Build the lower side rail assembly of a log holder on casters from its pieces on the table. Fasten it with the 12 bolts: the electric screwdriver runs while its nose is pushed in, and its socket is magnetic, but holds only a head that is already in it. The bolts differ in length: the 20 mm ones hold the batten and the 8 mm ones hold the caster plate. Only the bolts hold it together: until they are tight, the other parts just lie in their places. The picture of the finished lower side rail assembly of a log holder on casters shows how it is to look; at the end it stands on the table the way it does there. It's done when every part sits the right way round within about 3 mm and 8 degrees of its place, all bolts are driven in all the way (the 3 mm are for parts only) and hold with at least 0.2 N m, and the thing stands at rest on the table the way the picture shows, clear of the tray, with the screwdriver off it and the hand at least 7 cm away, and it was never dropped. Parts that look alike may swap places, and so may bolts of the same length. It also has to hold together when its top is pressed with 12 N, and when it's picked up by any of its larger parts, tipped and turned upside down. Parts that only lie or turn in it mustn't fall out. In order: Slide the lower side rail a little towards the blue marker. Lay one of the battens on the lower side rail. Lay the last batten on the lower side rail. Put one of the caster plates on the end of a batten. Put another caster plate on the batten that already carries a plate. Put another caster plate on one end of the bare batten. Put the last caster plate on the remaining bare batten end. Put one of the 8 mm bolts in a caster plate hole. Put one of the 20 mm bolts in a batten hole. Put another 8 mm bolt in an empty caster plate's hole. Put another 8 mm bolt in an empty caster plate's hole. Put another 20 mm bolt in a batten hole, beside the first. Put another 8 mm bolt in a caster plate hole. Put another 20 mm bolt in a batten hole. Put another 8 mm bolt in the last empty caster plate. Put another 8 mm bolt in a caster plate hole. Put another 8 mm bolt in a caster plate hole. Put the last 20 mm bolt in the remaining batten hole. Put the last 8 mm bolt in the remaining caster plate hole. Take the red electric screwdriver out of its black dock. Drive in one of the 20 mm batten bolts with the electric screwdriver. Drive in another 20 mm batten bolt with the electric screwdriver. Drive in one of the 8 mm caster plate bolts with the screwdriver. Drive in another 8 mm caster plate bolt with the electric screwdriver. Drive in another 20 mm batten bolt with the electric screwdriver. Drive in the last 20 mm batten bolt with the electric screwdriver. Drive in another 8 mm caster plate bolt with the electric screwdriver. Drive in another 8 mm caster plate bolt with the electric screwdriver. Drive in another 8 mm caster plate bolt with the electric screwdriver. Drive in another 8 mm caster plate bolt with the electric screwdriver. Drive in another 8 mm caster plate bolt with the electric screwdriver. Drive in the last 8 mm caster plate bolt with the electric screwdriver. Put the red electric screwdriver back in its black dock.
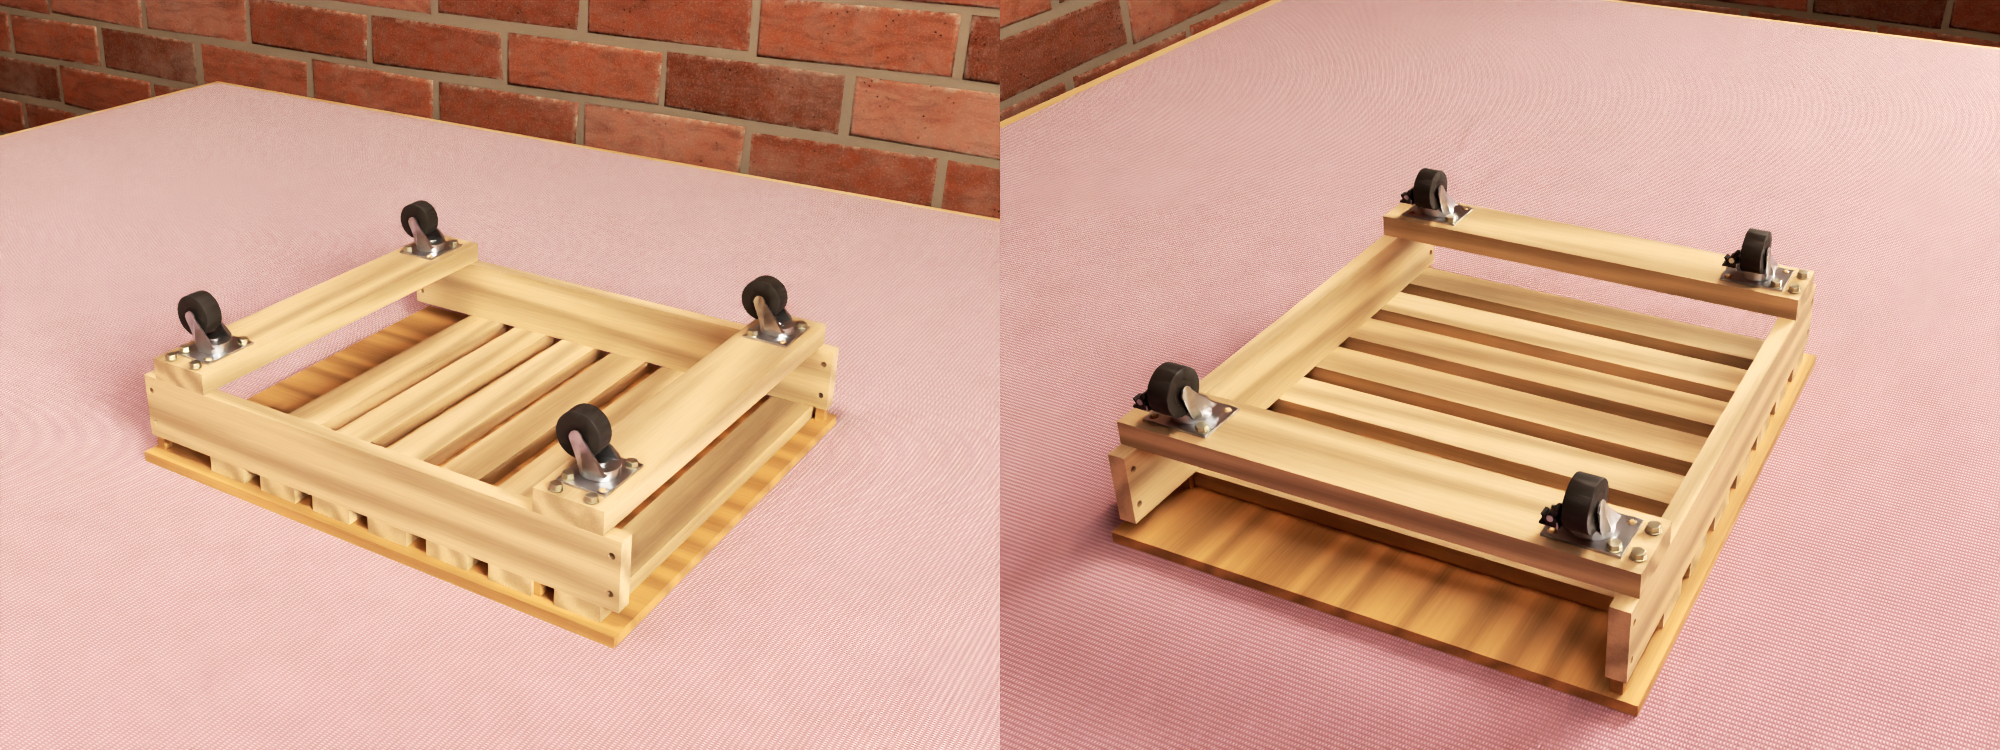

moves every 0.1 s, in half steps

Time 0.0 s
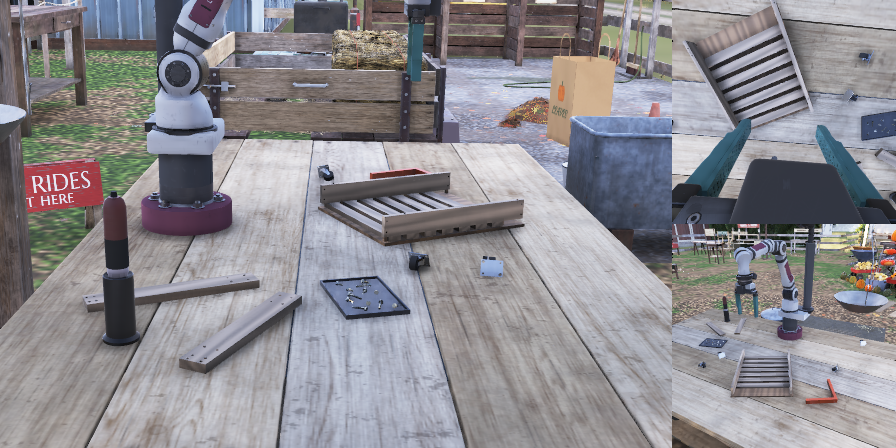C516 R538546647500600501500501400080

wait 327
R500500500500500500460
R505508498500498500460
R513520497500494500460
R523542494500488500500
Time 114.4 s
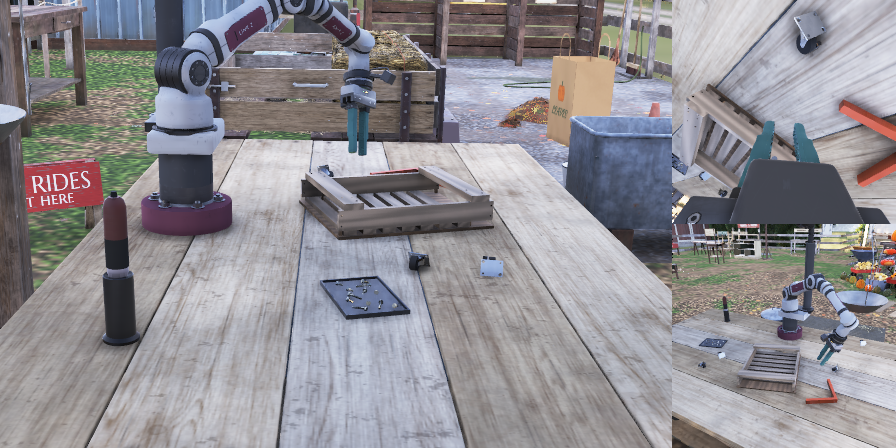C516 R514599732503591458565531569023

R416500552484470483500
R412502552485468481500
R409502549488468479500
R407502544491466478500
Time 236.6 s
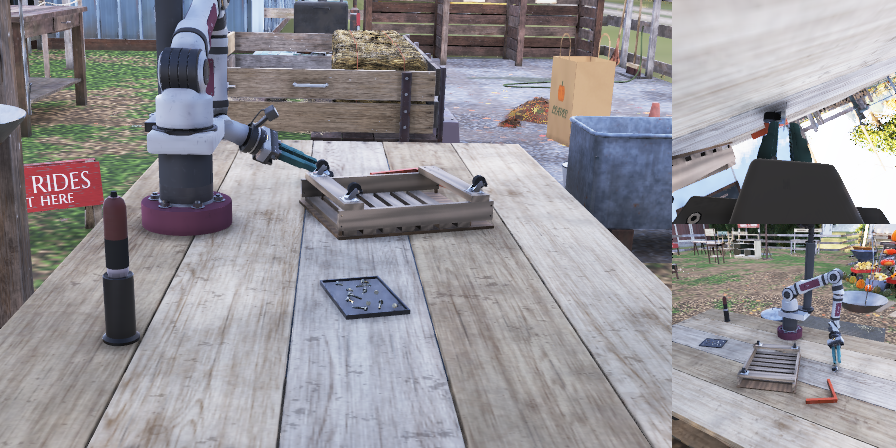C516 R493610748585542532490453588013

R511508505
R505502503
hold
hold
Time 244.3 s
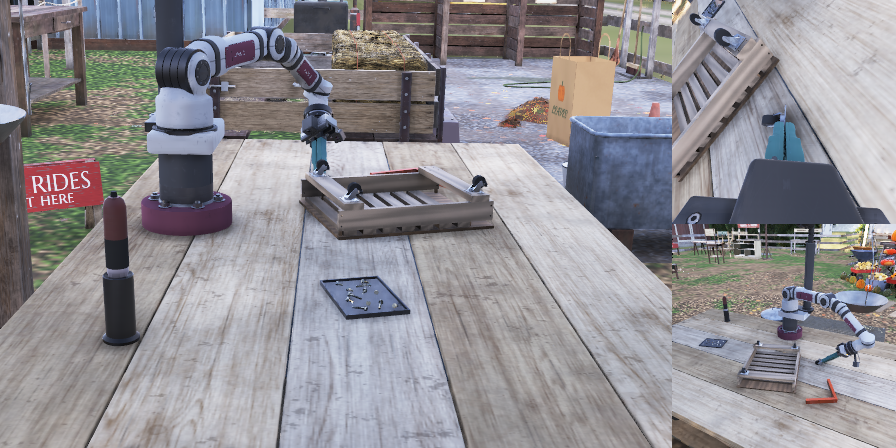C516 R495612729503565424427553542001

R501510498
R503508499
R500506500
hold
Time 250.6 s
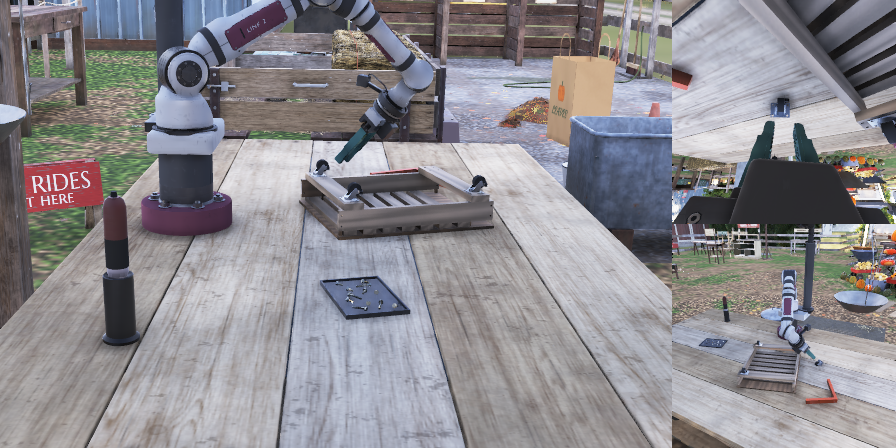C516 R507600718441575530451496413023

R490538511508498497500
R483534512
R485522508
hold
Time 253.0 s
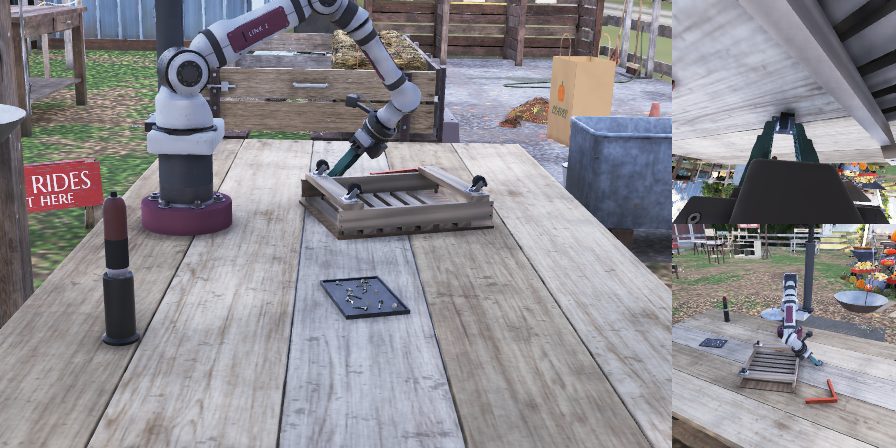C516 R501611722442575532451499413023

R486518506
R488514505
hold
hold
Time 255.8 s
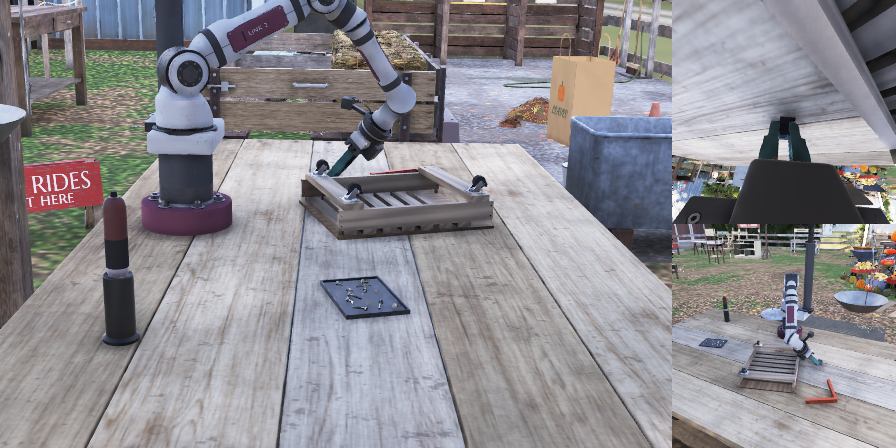C516 R500611723443575532452501413011

R536452482499484479500
R553446473496476467500
R569444469495470460500
R579444470493466454500
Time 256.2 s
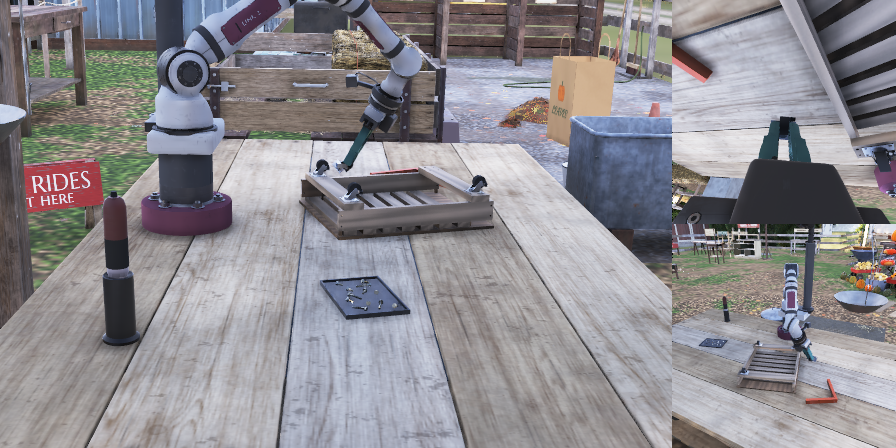C516 R512599717459588522469509405011

R587446472493464450500
R596452473494462448500
R604460473492460447500
R612470477491460446500
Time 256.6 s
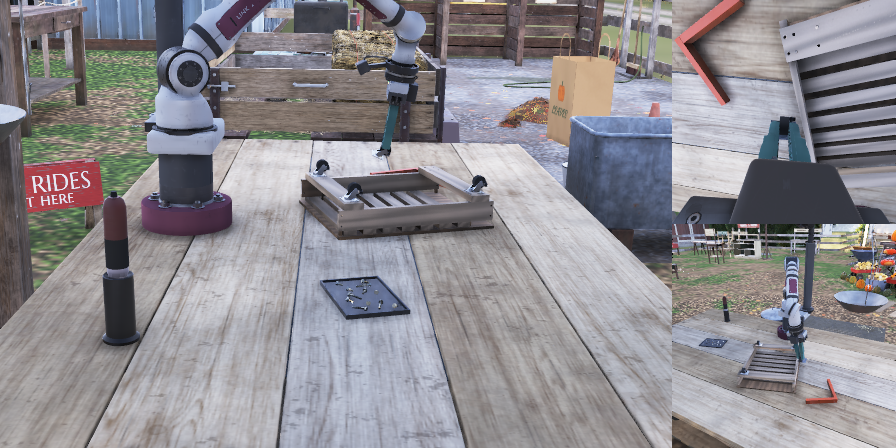C516 R533590711490599511501511401010

R615478483490460444500
R607488490489462446500
R592502494491466451500
R566516497493476465500
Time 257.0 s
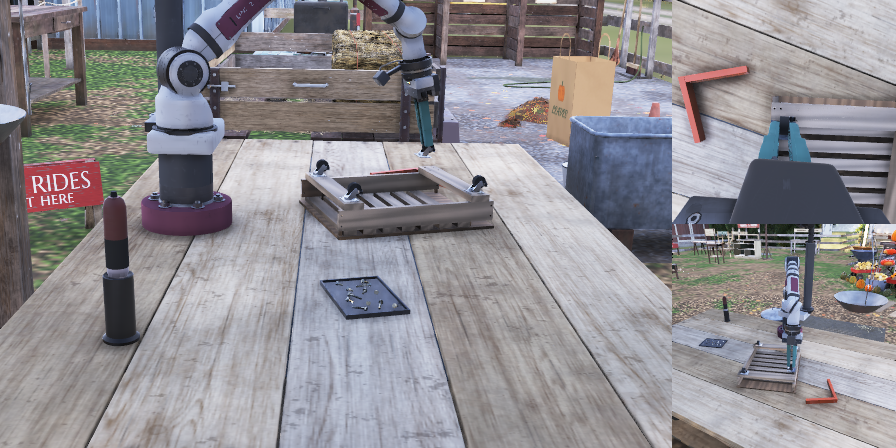C516 R554589709522597506528499404010

R532526498495488482500
R511524501499496493500
R502512501
hold
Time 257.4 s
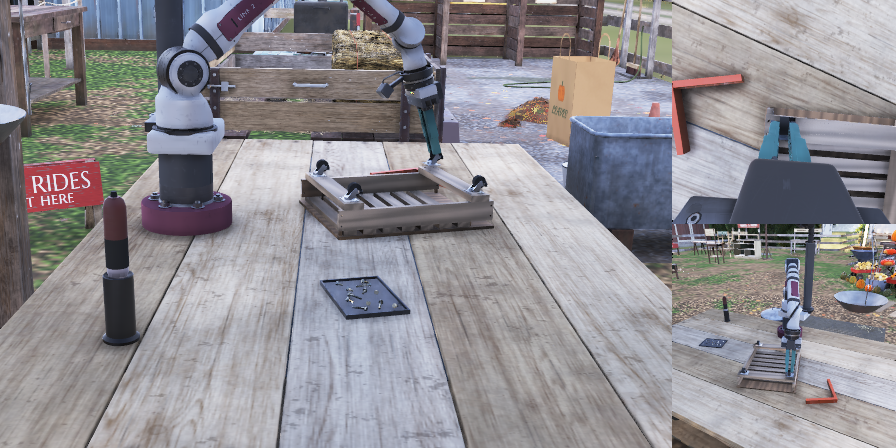C516 R556593709527596506531497405010

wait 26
R500502500
R501506498501502498500
R501508498503502499500
R499506497
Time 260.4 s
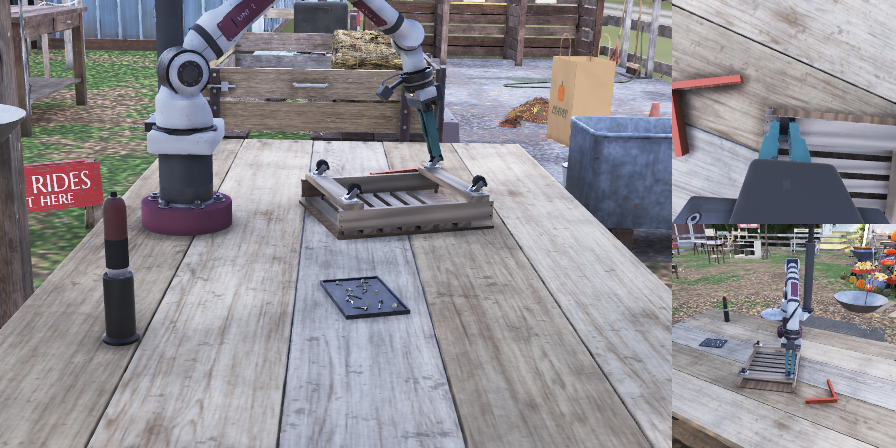C516 R557594709528596506530497405010

R499504497500502500500
hold
hold
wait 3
R502502501
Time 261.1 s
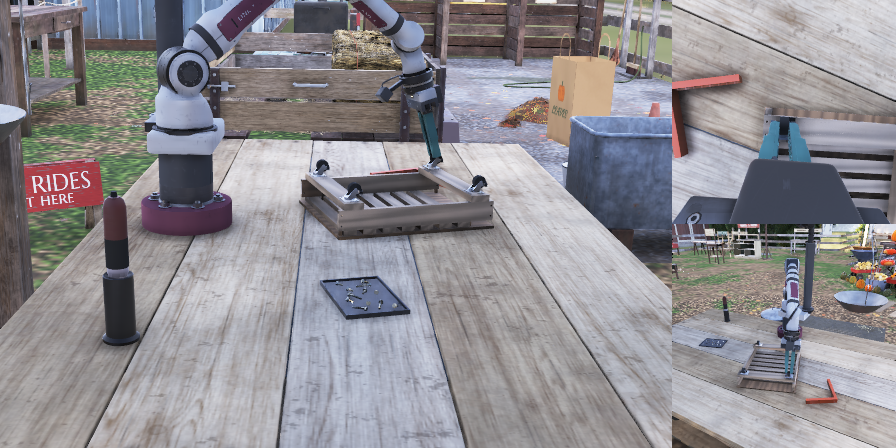C516 R556594709528596506529497404010

R502504501
R500504500
R498504499
hold
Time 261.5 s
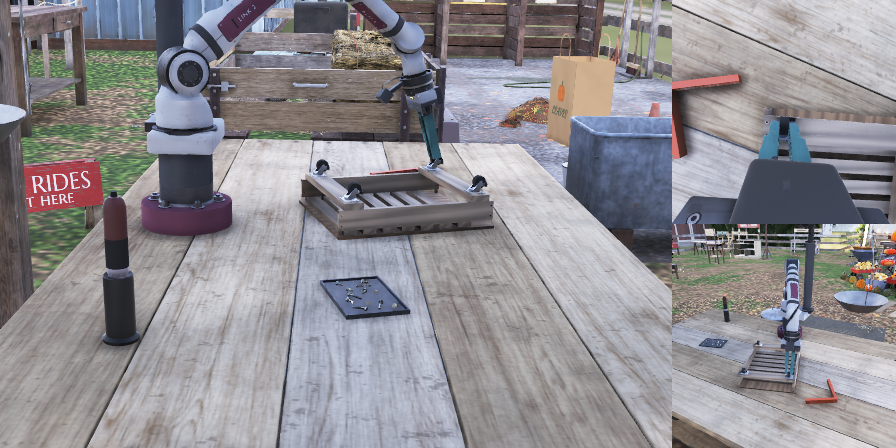C516 R557595709528596506529497404010

hold
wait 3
R500500500500500500515
R500500500500500500509
hold
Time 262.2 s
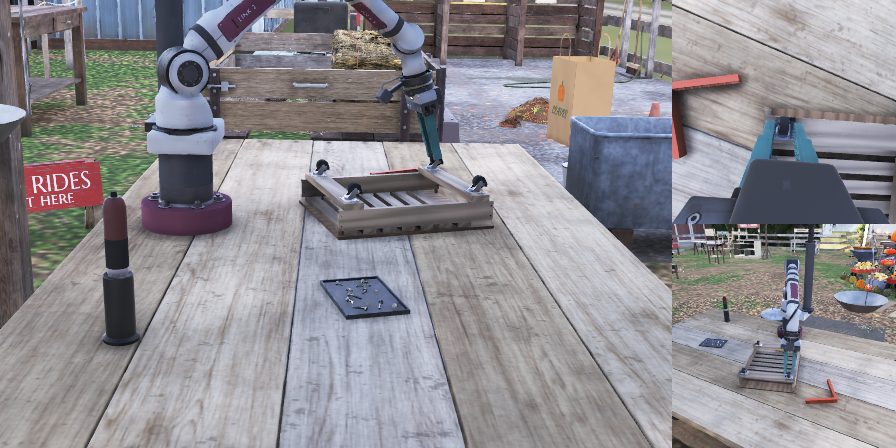C516 R557595709528596506529497404022

hold
hold
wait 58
R498494499
R495482497
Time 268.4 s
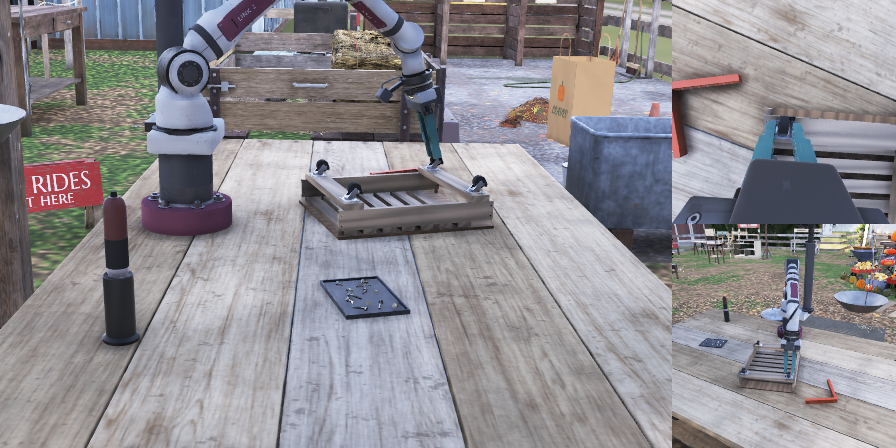C516 R556594708528596506529498404019

R495476487499500502500
R503476466496498503500
R512484439491498505491
R520496418488498505500
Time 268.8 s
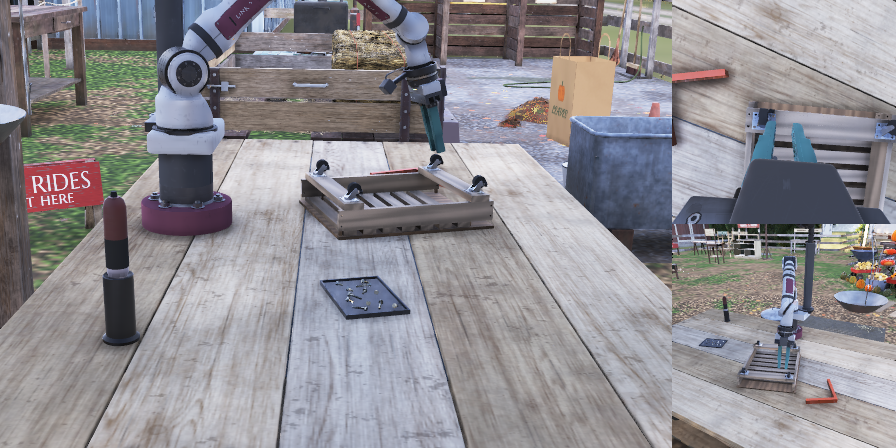C516 R557590701526596504530495405019

R523504404486498506500
R523506395485496508500
R518506391486496511500
R514506389486498511500
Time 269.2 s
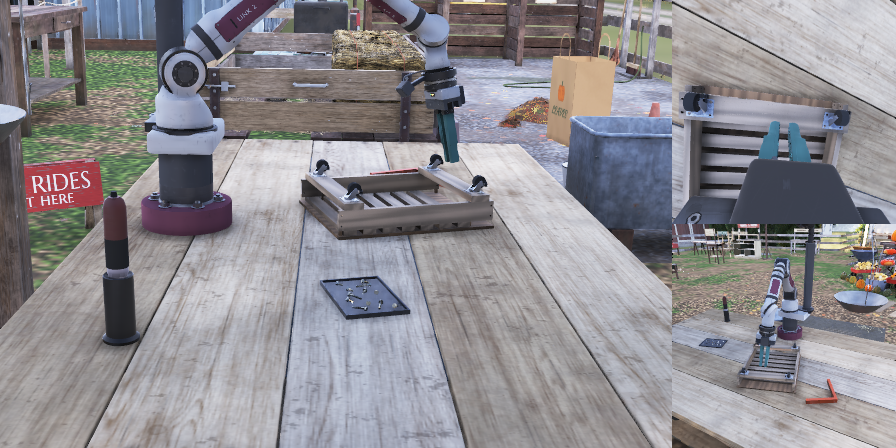C516 R562591680520598495534489406010

R510506389487498509500
R504508388486498511500
R499510388488498512500
R492510389489498513500
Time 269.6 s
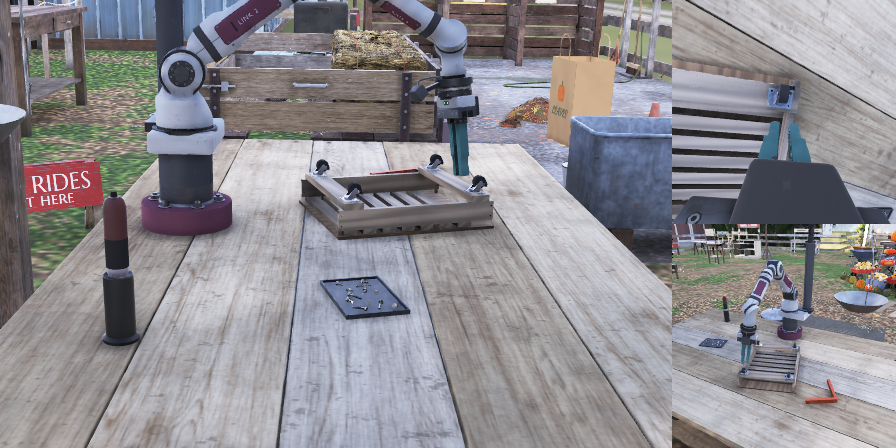C516 R563593653511599487537484408010

R488510389489498513500
R480508390491498513500
R474508389493498514500
R471506392493498514500
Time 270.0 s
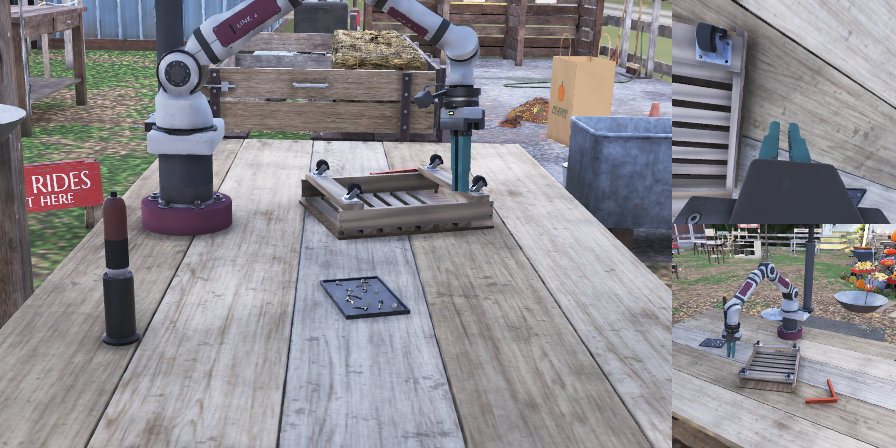C516 R560595633503599483540483410010

R468504397493500514500
R464504400495500515500
R462506401497500516500
R459508402497500516500
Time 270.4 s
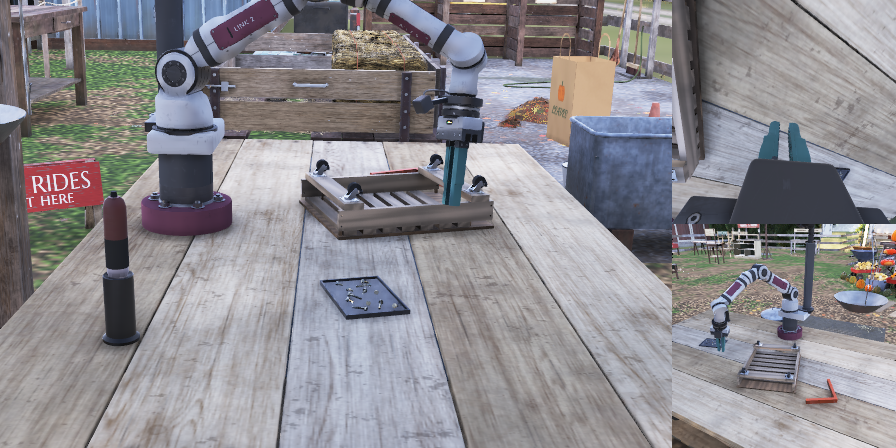C516 R551596609491598481542486410010

R455510402497500516500
R447510403498500517500
R442512405501500516500
R437510406501500516500
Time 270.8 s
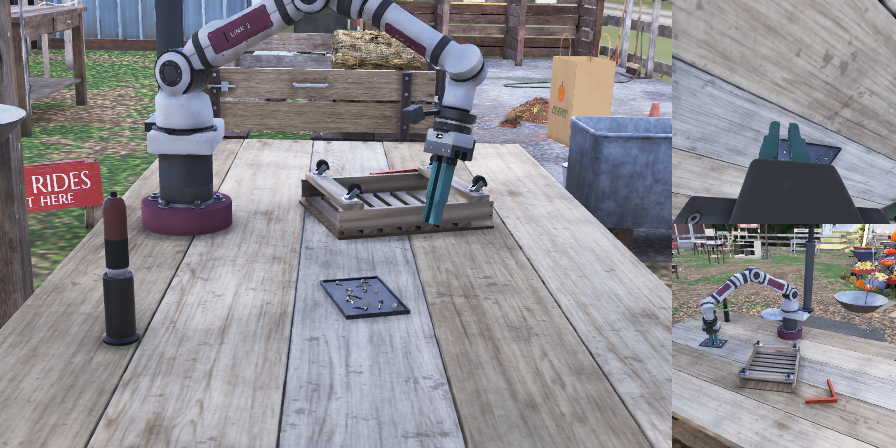C516 R542598591481596481543491410010

R434508412503500517500
R433508418504500515500
R441508433503500513500
R459506457503500508500
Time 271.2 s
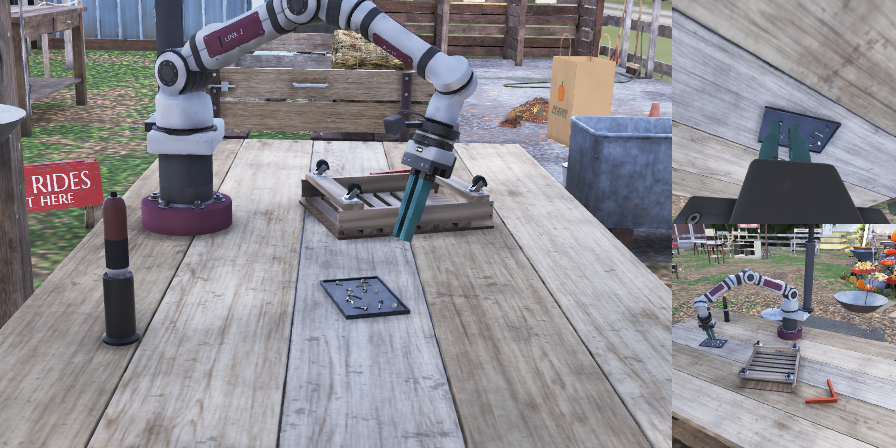C516 R528599573471595485544499410010

R475504479502500505500
R488500492
hold
hold
hold
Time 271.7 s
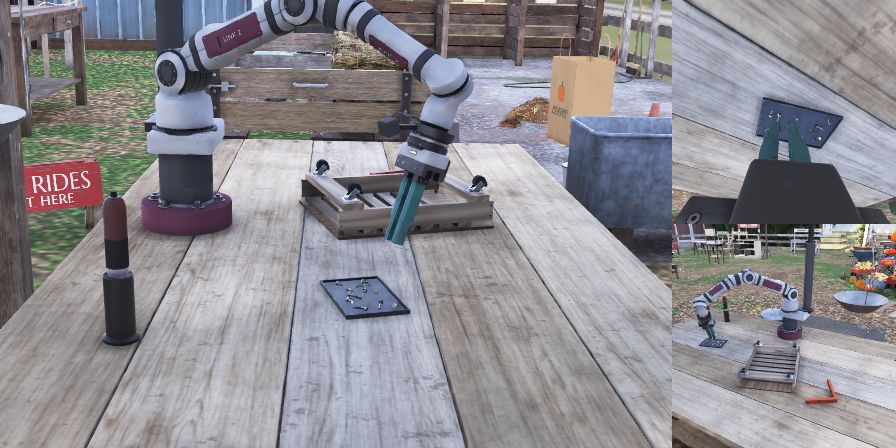C516 R525600571470594485544500410010

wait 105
R499500502500502500500
R493502510504508500500
R486502524510516498500
R475504546521528494500
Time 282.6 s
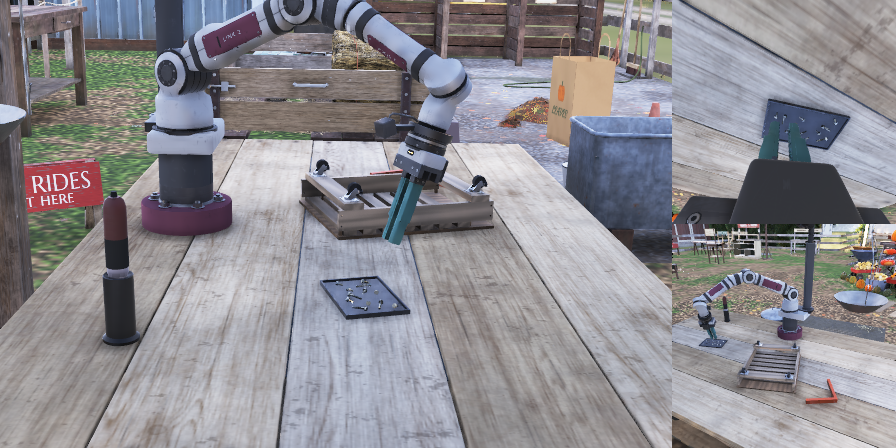C516 R525600573469594489540502408010

R468506565530542493500
R468504574537552493500
R472504575538558494500
R481502575540560495500
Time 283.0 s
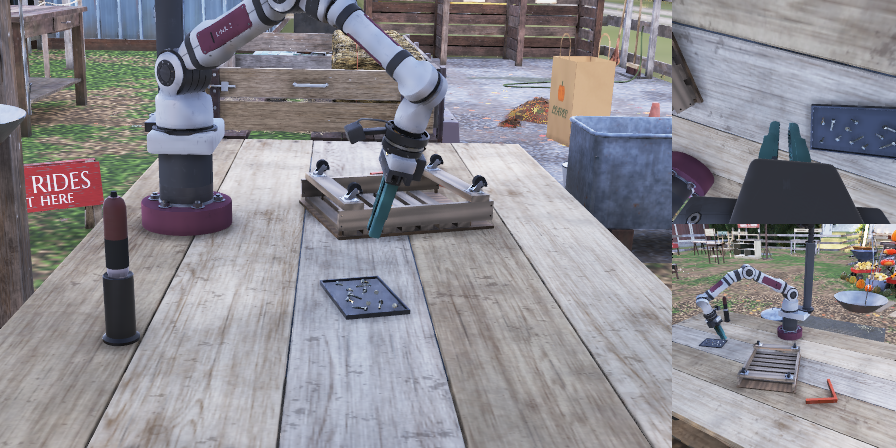C516 R518601588477595523505524403010

R490502571540560495500
R499502566538562496500
R504502560537562498500
R510502552536562500500
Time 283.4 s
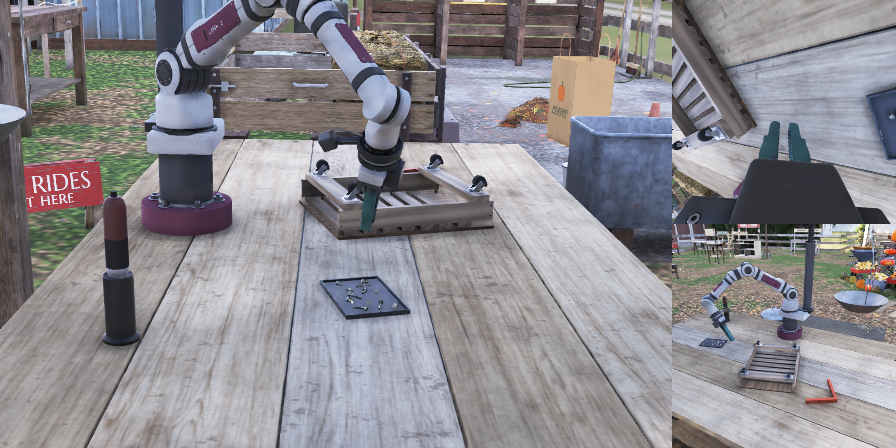C516 R517601602496584553465549420010

R515502543536562500500
R517502533536562500500
R520500523535562502500
R522500513534564503500
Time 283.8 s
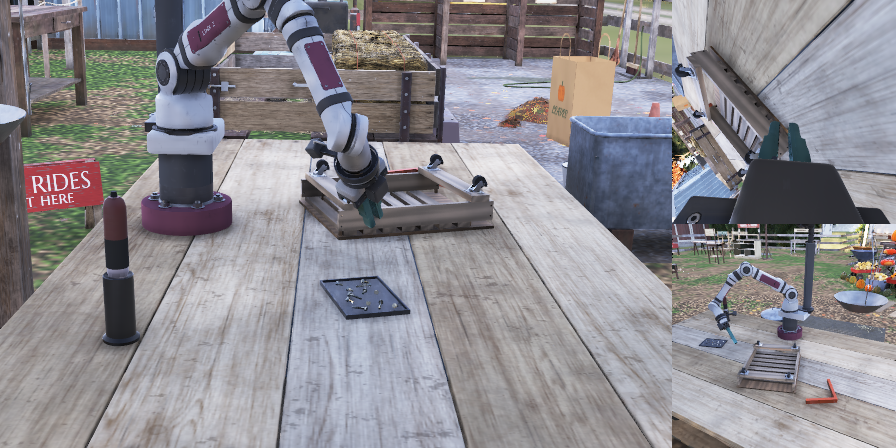C516 R521602609524569569436564457010

R522500504534564503500
R522500491534562503500
R523500480534562503500
R520504472534562503500
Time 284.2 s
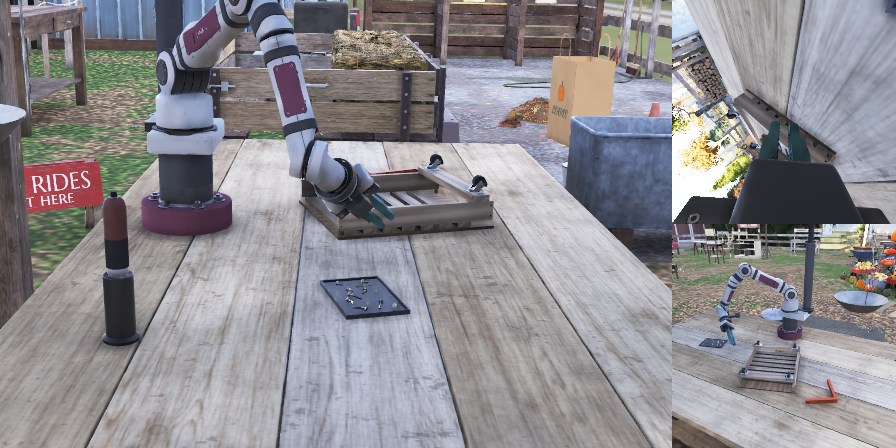C516 R525601609550555567426567501010

R516504463533562505500
R508502457533562505500
R503502453533562505500
R496502445533560505500
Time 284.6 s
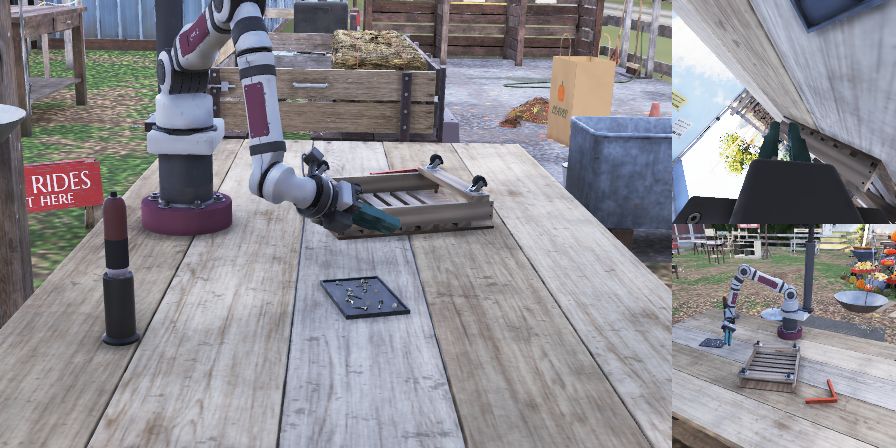C516 R528602599578541547438556555010

R489502441533560505500
R481502439533562505500
R473504438533562505500
R464506433533562505500
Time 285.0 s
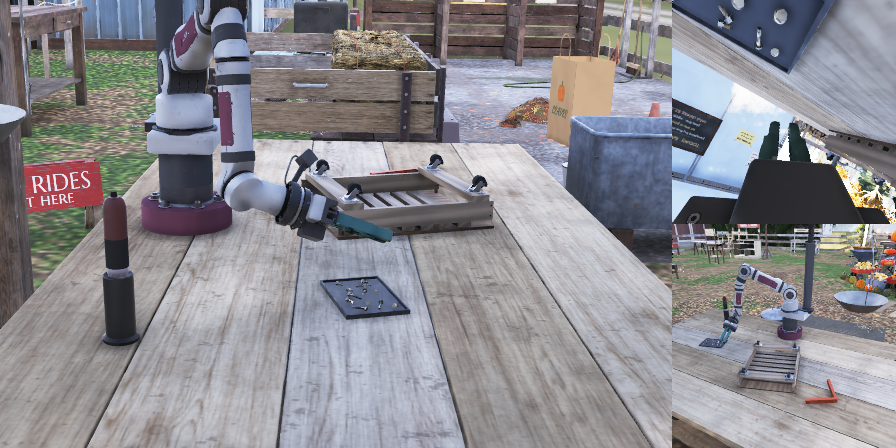C516 R524603585592536518469535588010

R456506431533562505500
R445506435531562504500
R435506441531560504500
R435514450529556505500
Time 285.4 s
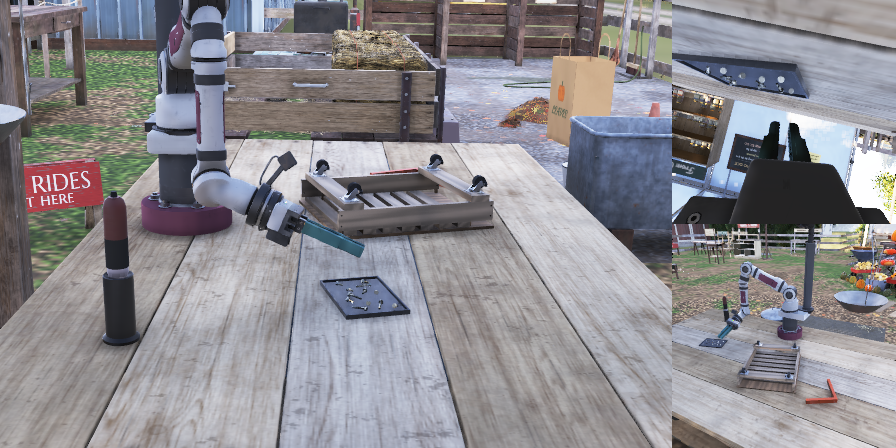C516 R514604573592538489506514599010

R446524460524548505500
R469530476514530503500
R492530489506512501500
R502520496
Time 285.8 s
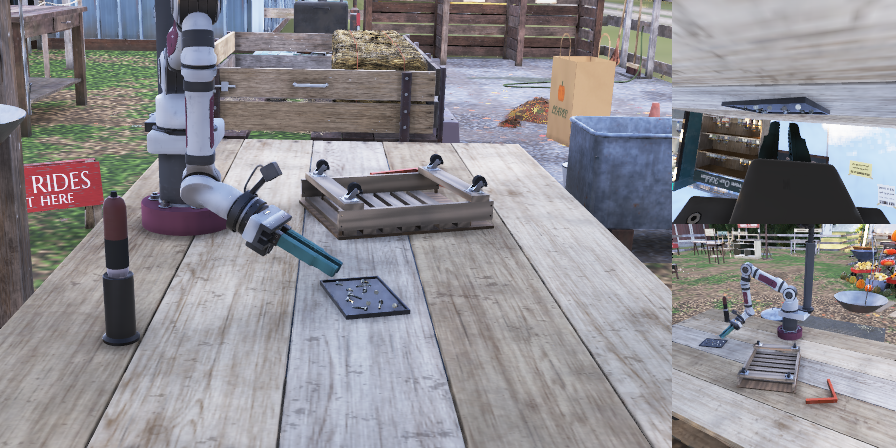C516 R505610565585543469534500594010

hold
hold
hold
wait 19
R503502499
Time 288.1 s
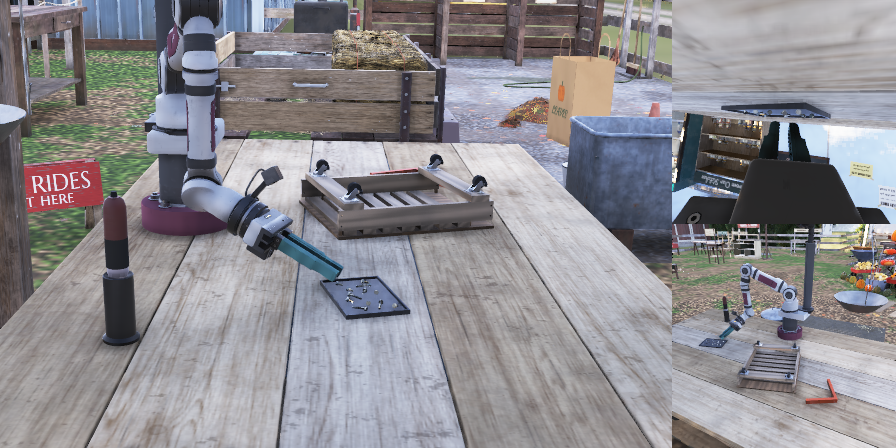C516 R505611565585543469534500594010

R511508496
R516512495
R516514495
R513514495
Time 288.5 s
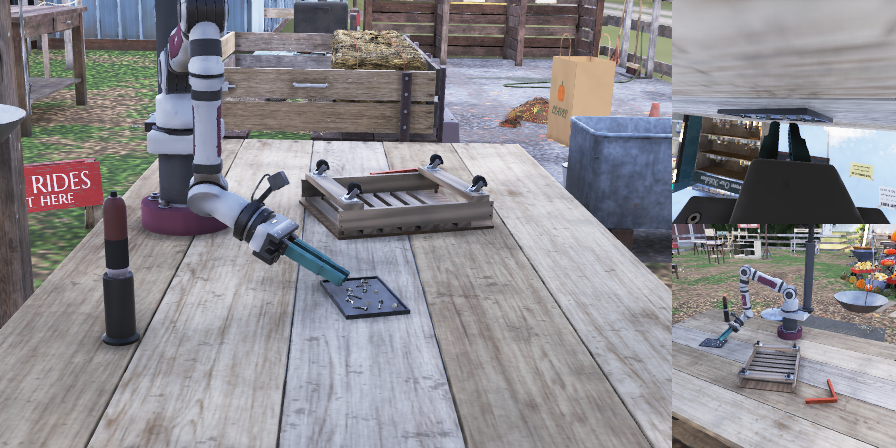C516 R508613564585543469534500594010

R512512495
R508508497
hold
hold
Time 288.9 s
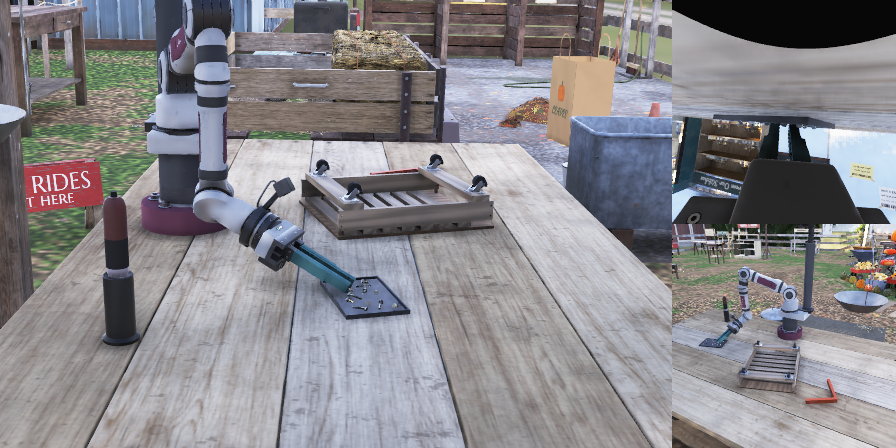C516 R510615563585543469534500594010

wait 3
R501500498
hold
R500500500500500500496
hold
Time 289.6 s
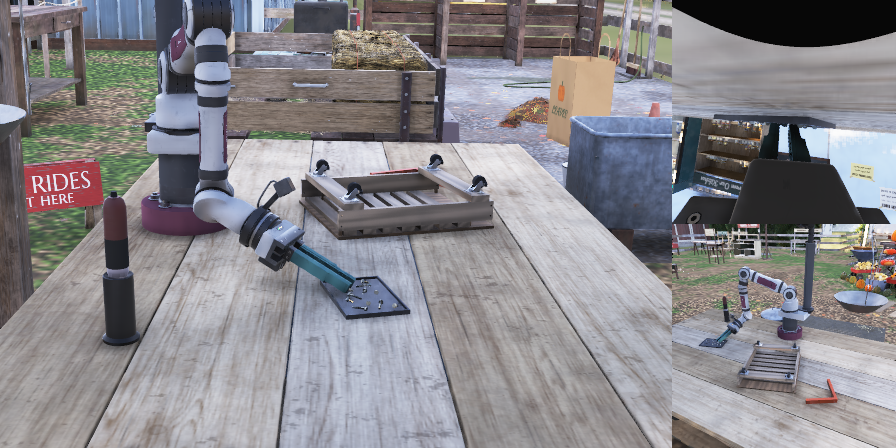C516 R510615563585543469534500594010

hold
R500500500500500500504
R500500500500500500504
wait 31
R502494501
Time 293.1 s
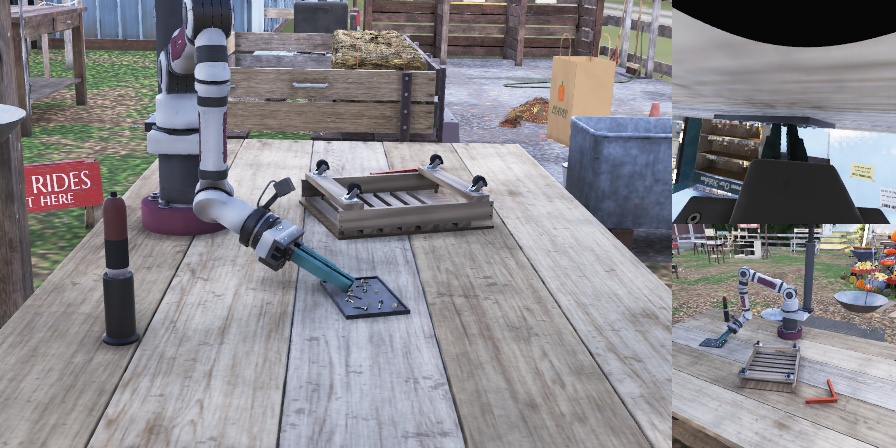C516 R510615563585543469534500594006

R504482502500498500500
R522476511499492497500
R549474522500482491500
R571478537502472487500
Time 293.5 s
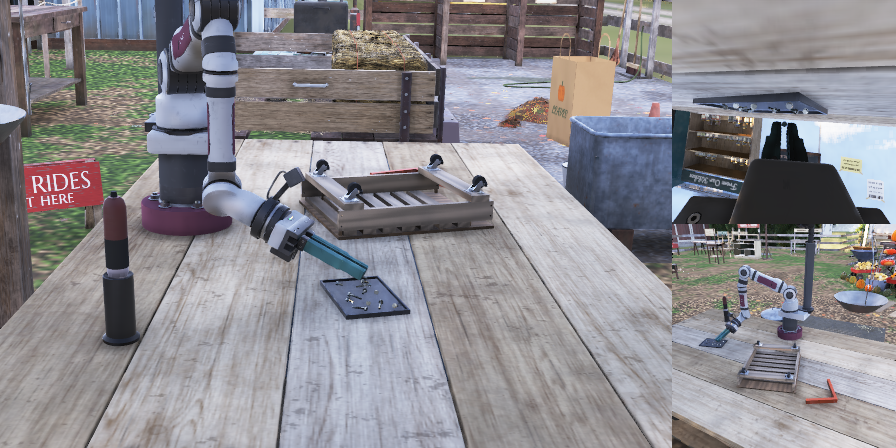C516 R517610567589540477526499597006

R583482550503464486500
R586484560503460484500
R586484569505458485500
R579482579506458487500
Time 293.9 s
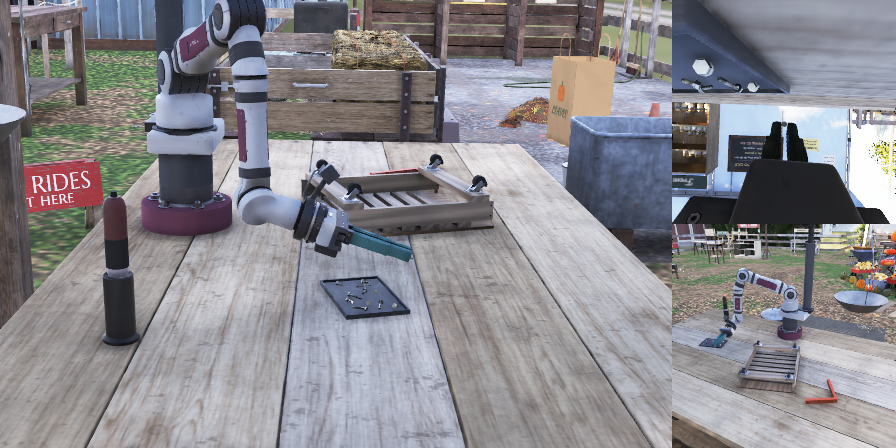C516 R535606580595531505497495600006

R573480587505456489500
R566480593504456491500
R561482594505454494500
R553482600505454498500
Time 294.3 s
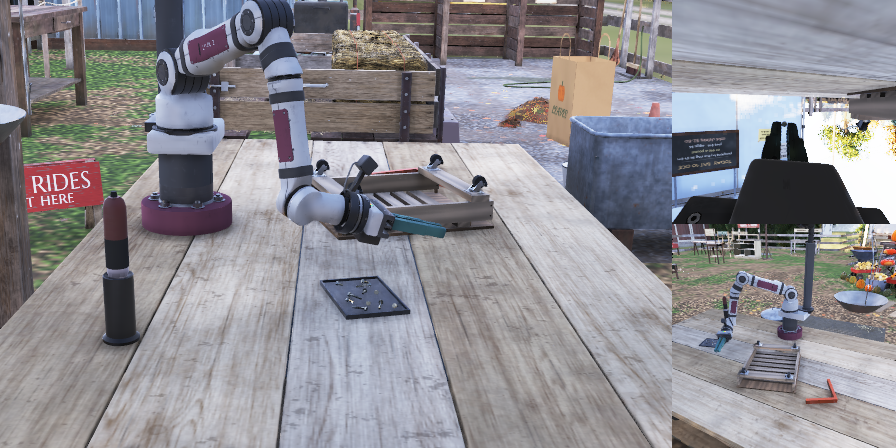C516 R548603598591526532469492595006

R547482603504452500500
R538484608504452500500
R531488613503452504500
R522488613501452507500
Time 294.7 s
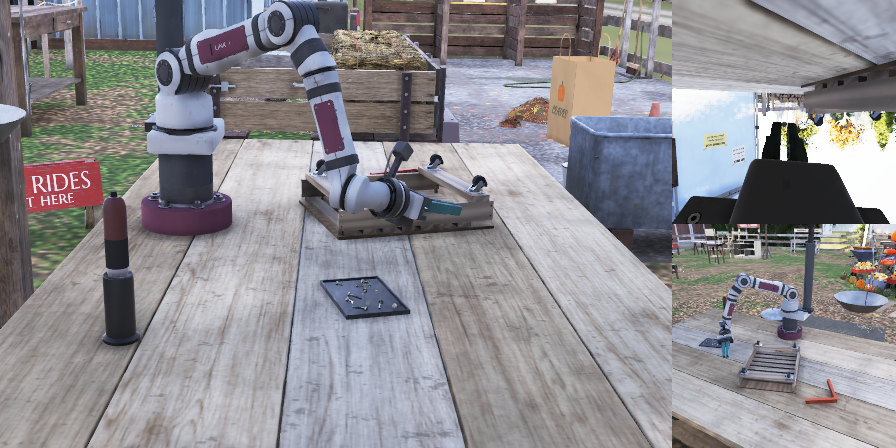C516 R556599621574526562439490578006

R514486612500450509500
R504484609497448510500
R496484607494446513500
R488484606490446515500
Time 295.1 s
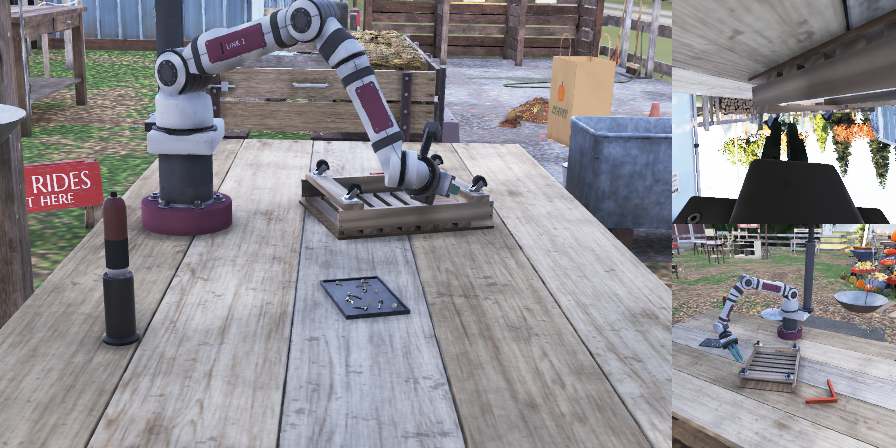C516 R557596648539535585413484547006

R481484602487446518500
R476482598480444519500
R474482594472444520500
R476482591465446521500
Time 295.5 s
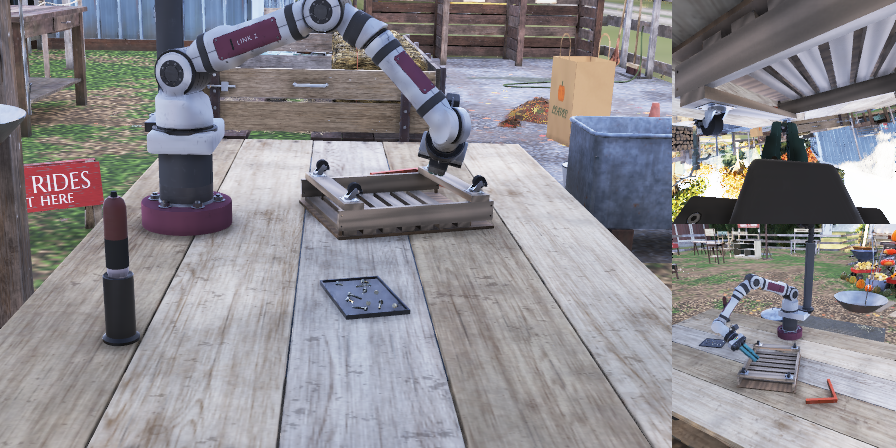C516 R552592669498553585404476513006

R479480588459448520500
R484480581453452515500
R490480571448458510500
R498480564443466503500
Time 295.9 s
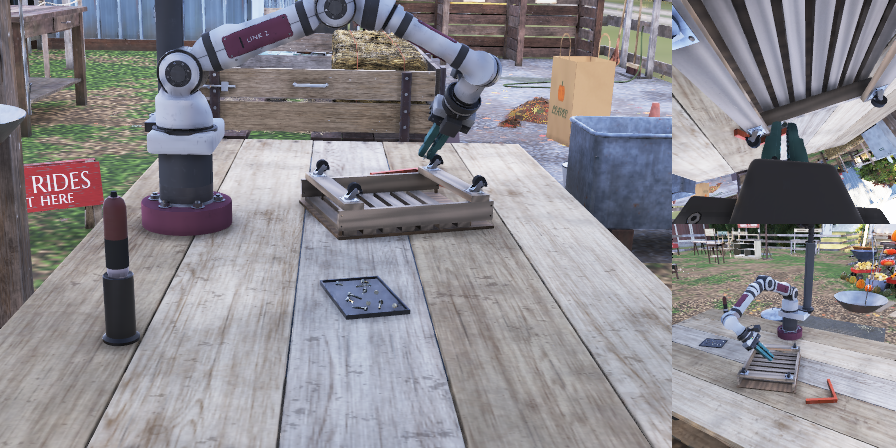C516 R548588686467577554406466491006

R508480562441470493500
R517480566439476483500
R523482571438484476500
R527482576443490467500
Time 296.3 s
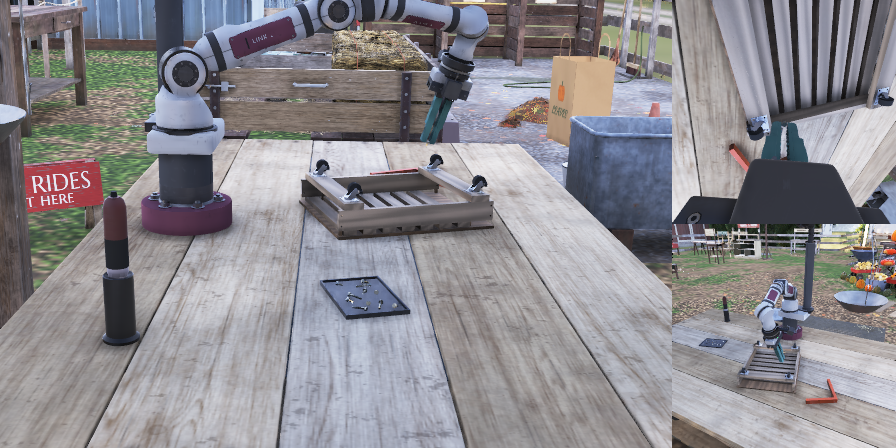C516 R551584700473596509404474490006

R531484578451496460500
R529500568463500462500
R523526554476500468500
R513548533487500480500
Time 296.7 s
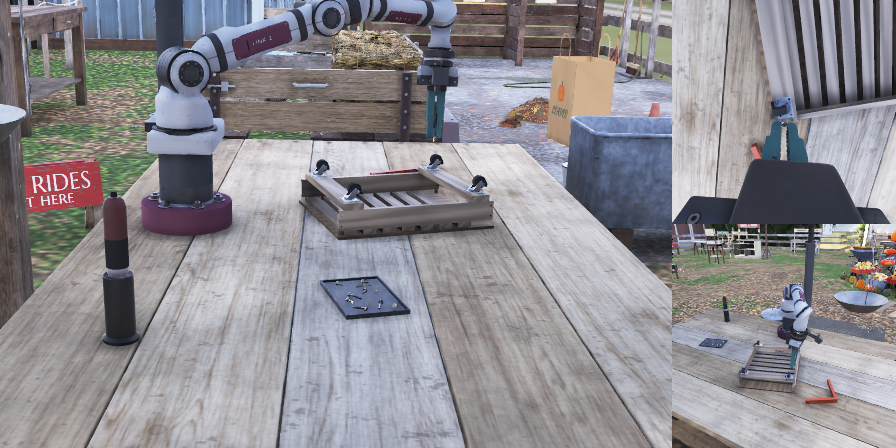C516 R556585712496599485400495493006

R506558514496500489500
R501556503500500496500
R498544499
R499528497
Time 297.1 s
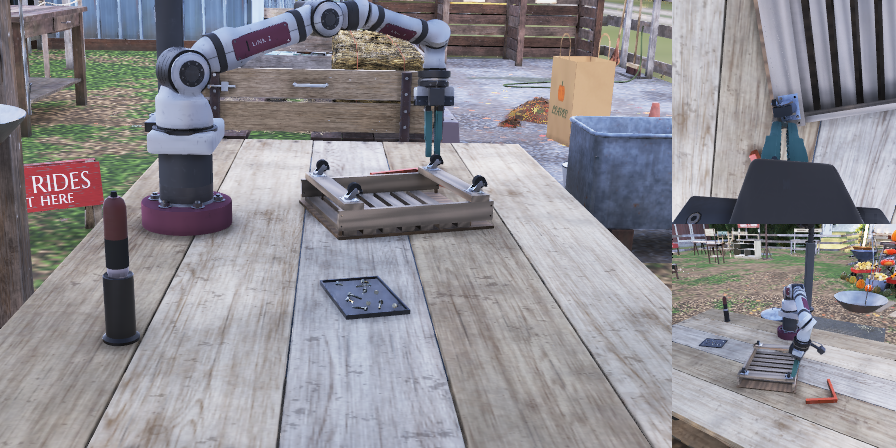C516 R556597714501599483400500494006

hold
hold
hold
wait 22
R500504500
